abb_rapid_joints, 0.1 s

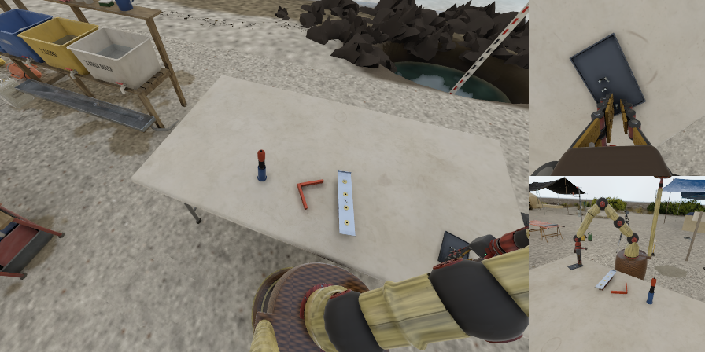R joints 63 44 -9 113 -1 32 -11, 294 -513 30, 0 0 -100, -78 -63 0, 14. Torso joints 145. Base. Camera 43 195 863, 52 9 -85, 16 -99 0
MoveAbsJ [62.7,43.7,-8.7,112.7,-0.5,32.2,-11.2], vmax, fine, tool0;
g_MoveTo 14.0;
Set_torso [145.2];
Set_base [0.0,0.0,0.0];

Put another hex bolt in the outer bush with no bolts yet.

MoveAbsJ [62.9,44.0,-8.4,112.8,0.3,31.5,-12.7], vmax, fine, tool0;
